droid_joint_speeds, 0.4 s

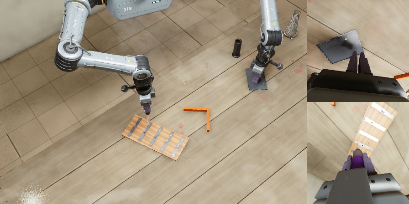R joints 91 24 -114 109 -66 -7 93, 401 -100 184, 0 1 -100, 98 -18 0, 34. L joints 46 77 -84 92 -50 -6 -37, 345 498 65, 3 -8 -100, 67 -74 8, 10. Torso joints 672. Base. Camera 1356 -250 1563, -57 11 -81, 28 96 -7

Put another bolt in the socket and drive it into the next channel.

[0.00, 0.00, 0.00, 0.00, 0.00, 0.00, 0.00, 1.00, -0.10, -0.09, -0.02, -0.32, 0.04, -0.04, 0.17, 0.89, 0.000, 0.000, 0.000, 0.000]
